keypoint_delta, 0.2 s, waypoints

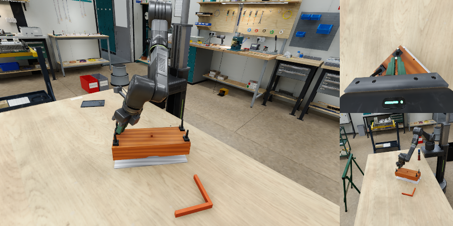R -174 409 587, -40 90 16, 49 6 87, 6. Base. Camera 552, 3 48 88, 100 -7 0

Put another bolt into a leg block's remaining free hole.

R503487498499499496503499504 B500499500
